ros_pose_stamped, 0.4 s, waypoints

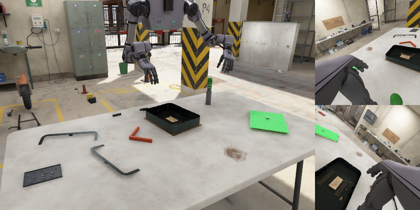R 401 -270 268, 9 2 -100, 98 17 9, 96, tips 15 -12 123, 26 105 124, 5 106 125, -16 106 122, -40 102 103. L 377 287 285, -12 -32 -94, -95 30 2, 96, tips 15 12 123, 26 -106 124, 5 -107 126, -16 -106 122, -40 -101 104. Base. Camera 1654 -803 641, -85 39 -37, 42 91 -1
right_pose: {position: {x: 0.4009, y: -0.2698, z: 0.2679}, orientation: {x: 0.642, y: 0.765, z: 0.034, w: 0.027}}
right_gripper: {position: 0.0960}
right_thumb: {thumb_x: 0.0150, thumb_y: -0.0120, thumb_z: 0.1231}
right_index: {index_x: 0.0259, index_y: 0.1054, index_z: 0.1244}
right_middle: {middle_x: 0.0050, middle_y: 0.1062, middle_z: 0.1253}
right_ring: {ring_x: -0.0161, ring_y: 0.1062, ring_z: 0.1217}
right_little: {little_x: -0.0397, little_y: 0.1020, little_z: 0.1032}
left_pose: {position: {x: 0.3766, y: 0.2874, z: 0.2854}, orientation: {x: 0.584, y: -0.793, z: 0.095, w: 0.144}}
left_gripper: {position: 0.0960}
left_thumb: {thumb_x: 0.0147, thumb_y: 0.0124, thumb_z: 0.1228}
left_index: {index_x: 0.0260, index_y: -0.1058, index_z: 0.1242}
left_middle: {middle_x: 0.0050, middle_y: -0.1067, middle_z: 0.1255}
left_ring: {ring_x: -0.0161, ring_y: -0.1063, ring_z: 0.1218}
left_little: {little_x: -0.0395, little_y: -0.1010, little_z: 0.1037}
base: {forward: 0.0000, left: 0.0000, turn_left: 0.000}

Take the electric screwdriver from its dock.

right_pose: {position: {x: 0.4008, y: -0.2699, z: 0.2678}, orientation: {x: 0.642, y: 0.765, z: 0.034, w: 0.027}}
right_thumb: {thumb_x: 0.0150, thumb_y: -0.0119, thumb_z: 0.1231}
left_pose: {position: {x: 0.3501, y: 0.3061, z: 0.2490}, orientation: {x: 0.529, y: -0.742, z: 0.190, w: 0.366}}
left_thumb: {thumb_x: 0.0148, thumb_y: 0.0125, thumb_z: 0.1228}
left_index: {index_x: 0.0263, index_y: -0.1053, index_z: 0.1239}
left_middle: {middle_x: 0.0050, middle_y: -0.1068, middle_z: 0.1255}
left_ring: {ring_x: -0.0156, ring_y: -0.1065, ring_z: 0.1218}
left_little: {little_x: -0.0398, little_y: -0.1016, little_z: 0.1034}
